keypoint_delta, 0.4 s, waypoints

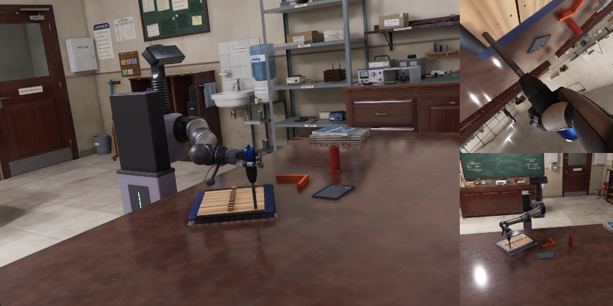R 50 350 1457, 60 11 -79, 79 7 61, 0, tips 13 44 101, 18 47 102, 4 33 102, -9 37 97. Base. Camera 526, -2 20 98, 99 11 0

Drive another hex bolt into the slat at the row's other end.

R500503499501498501501498501t505521488i498481489m500500501r500500500 B500500500
